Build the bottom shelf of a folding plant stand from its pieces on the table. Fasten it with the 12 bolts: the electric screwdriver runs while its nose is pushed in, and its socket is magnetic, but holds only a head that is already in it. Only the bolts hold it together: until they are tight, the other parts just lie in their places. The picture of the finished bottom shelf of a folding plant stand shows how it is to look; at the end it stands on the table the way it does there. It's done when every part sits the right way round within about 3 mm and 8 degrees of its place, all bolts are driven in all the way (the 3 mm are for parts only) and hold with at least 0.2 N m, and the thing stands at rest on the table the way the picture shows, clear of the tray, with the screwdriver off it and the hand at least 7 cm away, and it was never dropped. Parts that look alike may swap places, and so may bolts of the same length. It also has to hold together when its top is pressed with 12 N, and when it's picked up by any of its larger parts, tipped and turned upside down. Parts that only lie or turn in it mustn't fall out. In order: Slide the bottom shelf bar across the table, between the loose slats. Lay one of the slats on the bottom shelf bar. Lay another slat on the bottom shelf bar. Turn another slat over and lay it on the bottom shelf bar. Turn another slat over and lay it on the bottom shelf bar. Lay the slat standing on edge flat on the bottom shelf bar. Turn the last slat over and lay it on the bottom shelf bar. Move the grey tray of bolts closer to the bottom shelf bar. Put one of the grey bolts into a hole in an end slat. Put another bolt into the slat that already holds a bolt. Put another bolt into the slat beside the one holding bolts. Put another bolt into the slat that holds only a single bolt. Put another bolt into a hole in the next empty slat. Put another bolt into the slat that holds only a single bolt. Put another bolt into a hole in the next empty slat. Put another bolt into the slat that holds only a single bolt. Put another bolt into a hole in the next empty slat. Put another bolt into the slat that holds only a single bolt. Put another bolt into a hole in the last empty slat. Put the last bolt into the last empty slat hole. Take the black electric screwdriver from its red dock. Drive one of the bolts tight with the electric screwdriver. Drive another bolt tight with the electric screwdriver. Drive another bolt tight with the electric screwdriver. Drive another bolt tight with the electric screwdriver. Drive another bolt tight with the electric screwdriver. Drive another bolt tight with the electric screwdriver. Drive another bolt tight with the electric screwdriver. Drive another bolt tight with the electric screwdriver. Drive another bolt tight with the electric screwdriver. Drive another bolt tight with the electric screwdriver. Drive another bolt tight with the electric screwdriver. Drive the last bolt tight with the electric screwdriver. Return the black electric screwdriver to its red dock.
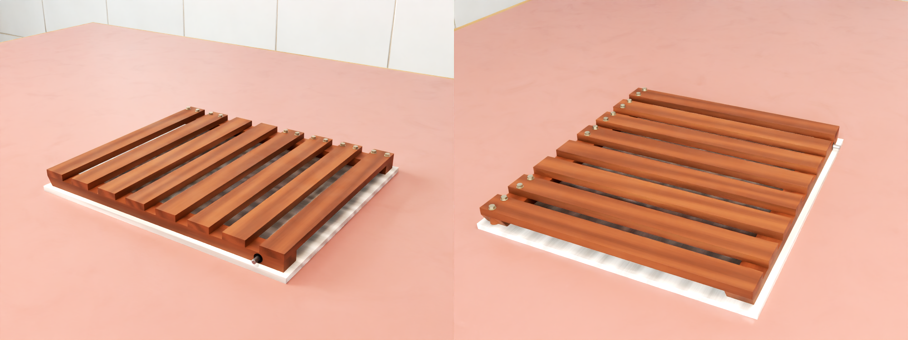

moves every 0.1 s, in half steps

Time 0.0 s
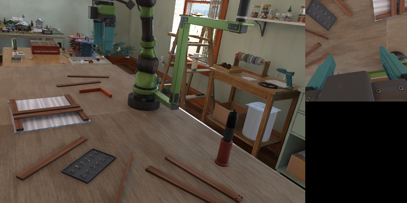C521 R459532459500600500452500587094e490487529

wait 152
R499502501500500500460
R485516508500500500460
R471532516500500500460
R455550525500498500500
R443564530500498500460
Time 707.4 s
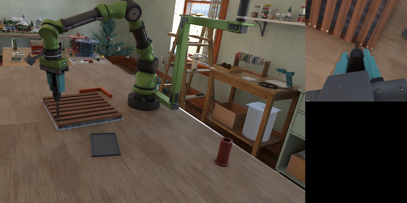C521 R415581475505599511591500458031e476501505

hold
hold
hold
hold
R500508500
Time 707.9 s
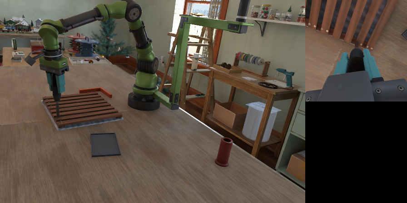C521 R415581475505599511591500458031e476501505

hold
hold
hold
hold
hold
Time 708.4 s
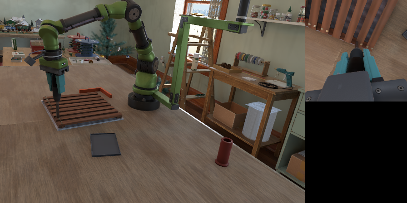C521 R415581475505599511591500458031e476501505

R500508500
hold
hold
hold
hold
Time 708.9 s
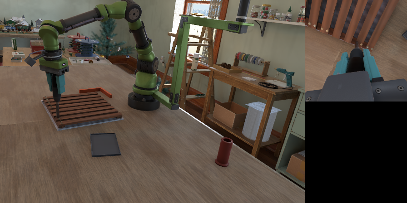C521 R415581475505599512591500459031e476501505

hold
R500508500
hold
hold
hold
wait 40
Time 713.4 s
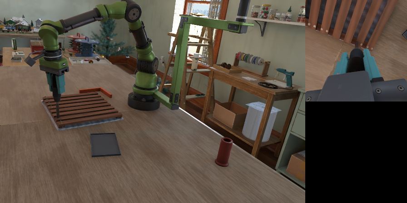C521 R415581475505599512591500458031e476501505

hold
hold
hold
R500502500499496501500
R500496500499494501500
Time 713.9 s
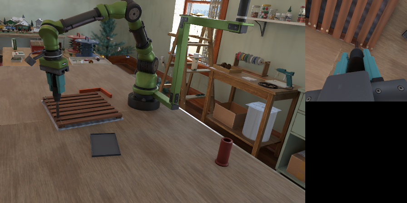C521 R415581475505599511592500460031e476501505

R500492500
R500488500500498500500
R503482497500502500500
R505480493500506500500
R506488489497506500500
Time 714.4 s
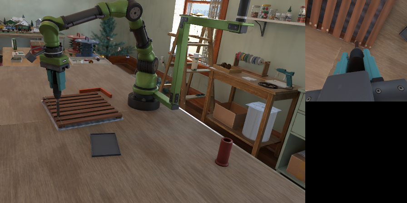C521 R415578474505599511591500458031e477500506

R508494488
R509498489499500501500
R507500493
R504500496
hold
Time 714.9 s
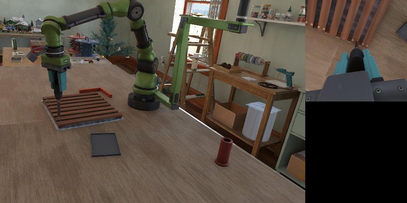C521 R417578472504599510591500458031e478499506

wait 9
R500500500
R500502500
R500506500
R500510500
R500510500
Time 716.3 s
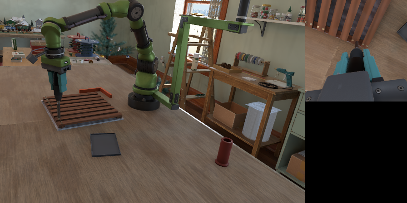C521 R417579472504599510591500458031e478500506

R500506500
R500504500
R500508500
R500510500
R500512500
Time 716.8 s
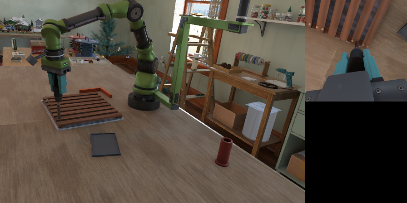C521 R417580472504599510591500458031e478500505

R500510500500500500500
R500510500
hold
hold
hold
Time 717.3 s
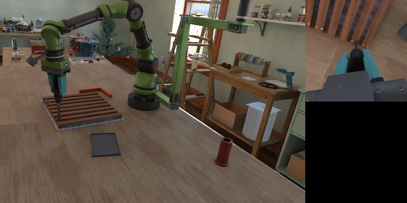C521 R417581472505599509591500458031e478500505

hold
hold
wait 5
R501504501500496500500
R501498501500492500500
R501494501
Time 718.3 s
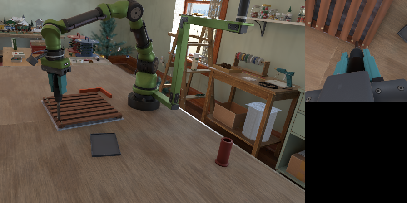C521 R417581472504599509592500461031e478500505

R500488500
R503480494500504500500
R508474490500506500500
R511484482500504500500
R514492477
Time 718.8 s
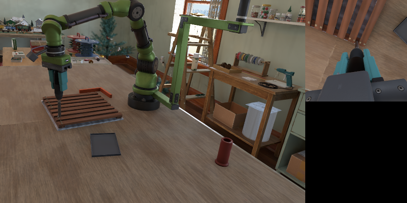C521 R419577469505599509591500458031e479499506

R518498473
R518500473
R512502478
R508506485
hold
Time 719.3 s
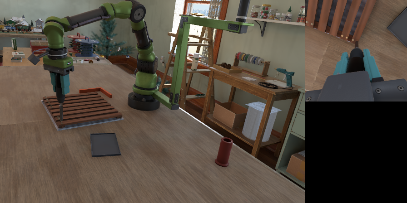C521 R422578464505599509591500458031e480501503

R503500497
hold
R500498500
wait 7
R499500499
R499504499
R500508500
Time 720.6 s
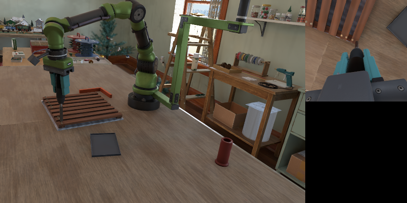C521 R422578464505599509591500458031e480501503

R500510500
R500508500
R500506500
R500506500
R500506500
